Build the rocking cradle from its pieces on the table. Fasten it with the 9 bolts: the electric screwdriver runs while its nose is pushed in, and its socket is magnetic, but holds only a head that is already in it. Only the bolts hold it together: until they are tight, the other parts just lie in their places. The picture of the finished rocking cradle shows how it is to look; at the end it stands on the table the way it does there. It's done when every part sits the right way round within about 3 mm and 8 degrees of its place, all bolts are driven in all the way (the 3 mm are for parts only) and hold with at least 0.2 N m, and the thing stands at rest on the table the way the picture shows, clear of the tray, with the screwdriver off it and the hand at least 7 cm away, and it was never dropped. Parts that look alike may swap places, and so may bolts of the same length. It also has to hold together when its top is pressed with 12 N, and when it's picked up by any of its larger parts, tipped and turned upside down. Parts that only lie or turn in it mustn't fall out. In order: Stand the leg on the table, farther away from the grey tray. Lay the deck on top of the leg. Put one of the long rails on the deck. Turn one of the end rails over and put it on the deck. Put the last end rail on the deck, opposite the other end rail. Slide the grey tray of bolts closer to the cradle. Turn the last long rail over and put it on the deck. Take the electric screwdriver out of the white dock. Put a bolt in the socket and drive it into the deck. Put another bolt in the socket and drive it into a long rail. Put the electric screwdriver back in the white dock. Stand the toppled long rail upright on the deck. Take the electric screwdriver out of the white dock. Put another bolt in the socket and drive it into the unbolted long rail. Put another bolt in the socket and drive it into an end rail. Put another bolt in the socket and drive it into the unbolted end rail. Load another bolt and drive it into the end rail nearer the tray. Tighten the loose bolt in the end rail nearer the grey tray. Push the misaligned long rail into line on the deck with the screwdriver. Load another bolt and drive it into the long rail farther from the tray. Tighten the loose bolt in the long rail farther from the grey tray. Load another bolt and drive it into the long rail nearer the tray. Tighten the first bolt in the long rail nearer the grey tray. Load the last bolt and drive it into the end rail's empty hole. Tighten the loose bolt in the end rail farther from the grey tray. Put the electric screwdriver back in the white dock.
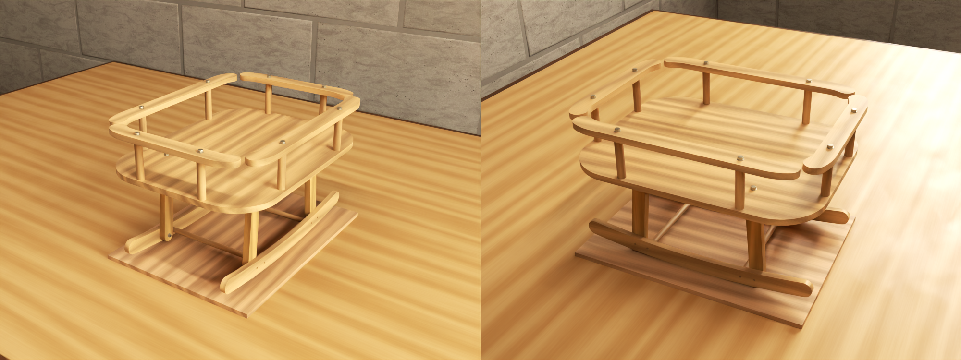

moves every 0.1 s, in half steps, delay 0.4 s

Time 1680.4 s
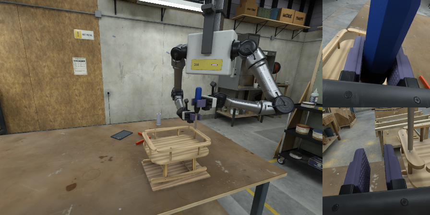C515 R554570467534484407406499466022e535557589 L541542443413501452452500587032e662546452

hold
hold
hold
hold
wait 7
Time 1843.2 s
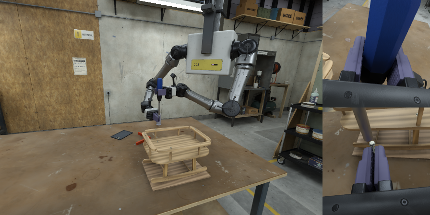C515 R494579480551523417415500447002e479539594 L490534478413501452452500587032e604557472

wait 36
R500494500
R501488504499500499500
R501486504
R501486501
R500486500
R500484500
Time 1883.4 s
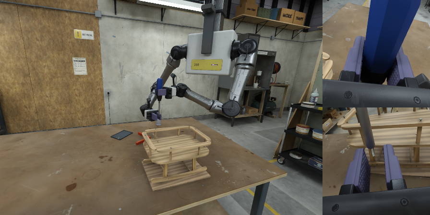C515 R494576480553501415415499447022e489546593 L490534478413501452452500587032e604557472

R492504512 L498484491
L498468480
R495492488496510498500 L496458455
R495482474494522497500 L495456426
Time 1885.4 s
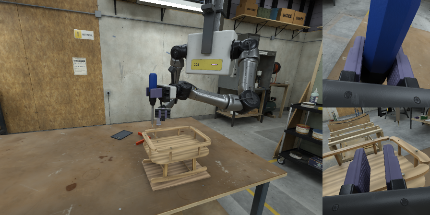C515 R500562452499483401400499501022e523561575 L482525408413501452452500587032e604538435

L499528501
L499510501
hold
hold
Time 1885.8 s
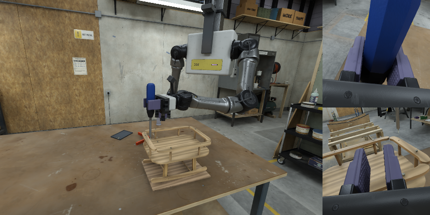C515 R500562452499483401400499501022e523561575 L481534396413501451451500587032e602538436

hold
hold
hold
hold
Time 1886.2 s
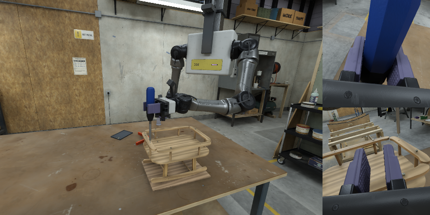C515 R500562452499483401400500501022e523561575 L481538396413501451451500587032e601540439

hold
hold
hold
hold
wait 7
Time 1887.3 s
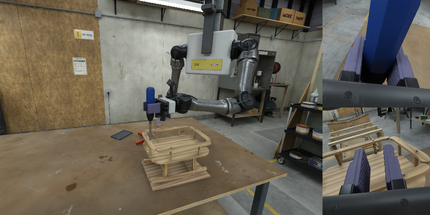C515 R500562452499483401400500501022e523561575 L481538396413501451451500587032e601540439

hold
hold
hold
hold
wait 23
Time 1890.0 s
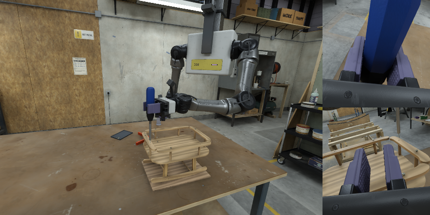C515 R500562452499483401400500501022e523561575 L481538396413501451451500587032e601540439

hold
hold
hold
hold
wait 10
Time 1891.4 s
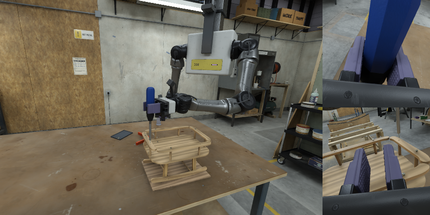C515 R500562452499483401400500501022e523561575 L481538396413501451451500587032e601540439

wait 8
L500500500
L500500503
L503502506
L503504506
L503506503
hold
L500500500
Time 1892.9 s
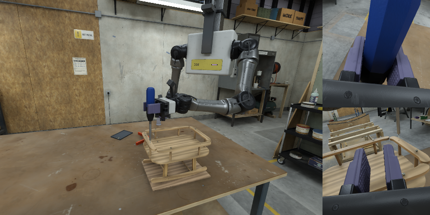C515 R500562452499483401400500501022e523561575 L481538397413501451451500587032e601540439

hold
hold
hold
hold
hold
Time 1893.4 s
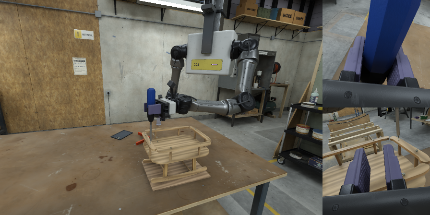C515 R500562452499483401400500501022e523561575 L482539397413501451451500587032e601541440

hold
hold
hold
hold
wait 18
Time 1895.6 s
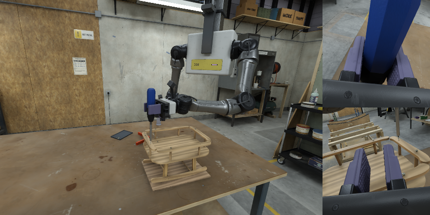C515 R500562452499483401400500501022e523561575 L482539397413501451451500587032e601541440

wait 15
L499500499
L497502500
L497502500
L497502500
hold
L500500500
L501500501
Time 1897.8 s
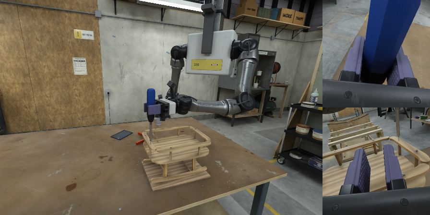C515 R500562452499483401400500501022e523561575 L482539397413501451451500587032e601541440

L501502501
hold
hold
L499500499
